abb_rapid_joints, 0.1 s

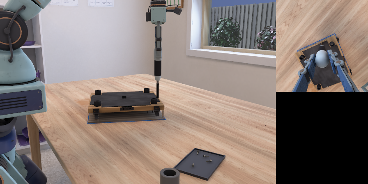R joints 5 38 22 74 -14 71 50, 607 87 268, 1 0 -100, -54 -84 0, 36. Torso joints 352. Base. Camera -43 -867 375, 48 84 -24, 87 -50 -1
MoveAbsJ [4.5,38.0,21.7,73.6,-14.1,70.7,50.0], vmax, fine, tool0;
g_MoveTo 35.7;
Set_torso [351.7];
Set_base [0.0,0.0,0.0];

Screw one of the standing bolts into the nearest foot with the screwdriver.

MoveAbsJ [4.3,38.9,21.5,72.1,-14.3,71.9,49.8], vmax, fine, tool0;
g_MoveTo 26.1;
Set_base [0.0,0.2,0.0];
